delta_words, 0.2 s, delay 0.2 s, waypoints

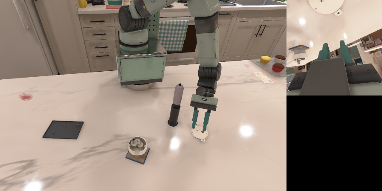R 232 501 422, -18 75 -64, 91 -12 -40, 30. Camera 596, 1 63 77, 100 -2 0

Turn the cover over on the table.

R right 30 down 30 away 70 tipnear 3 ccw 24 tipleft 5
